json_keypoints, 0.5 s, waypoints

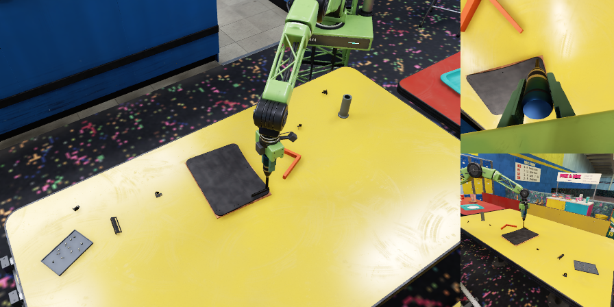R 1107 -165 909, 0 0 -100, 78 62 0, 36. Base. Camera 2024 -79 1971, -66 -16 -73, -20 98 -3
{"arm": {"points": [1107.2, -165.4, 1029.4, 1084.8, -182.5, 909.4, 1128.7, -147.6, 909.4]}, "base": [0.0, 0.0, 0.000]}

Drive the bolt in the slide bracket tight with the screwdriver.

{"arm": {"points": [1107.4, -165.1, 1025.5, 1098.4, -171.6, 905.5, 1115.1, -158.4, 905.4]}}
